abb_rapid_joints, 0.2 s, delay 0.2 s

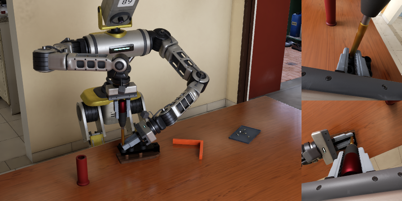R joints 102 36 -96 99 -81 89 69, 447 -131 211, 0 0 -100, -10 -99 0, 32. L joints 61 17 -85 74 -57 39 -72, 448 -124 73, -9 -88 -47, -99 11 0, 15. Torso joints 378. Base. Camera 1903 -668 916, -84 38 -39, 41 91 0
T_ROB_R: MoveAbsJ [101.9,35.6,-96.5,99.4,-80.5,88.7,69.2], vmax, fine, tool0;
T_ROB_R: g_MoveTo 31.8;
T_ROB_L: MoveAbsJ [61.1,16.9,-85.0,74.2,-56.5,39.2,-72.1], vmax, fine, tool0;
T_ROB_L: g_MoveTo 14.7;
Set_torso [378.1];
Set_base [0.0,0.0,0.0];

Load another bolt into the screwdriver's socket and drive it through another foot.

T_ROB_R: MoveAbsJ [108.5,34.8,-94.0,96.0,-74.3,94.7,67.4], vmax, fine, tool0;
T_ROB_R: g_MoveTo 21.6;
T_ROB_L: MoveAbsJ [62.7,19.9,-85.0,77.3,-56.6,39.9,-70.4], vmax, fine, tool0;
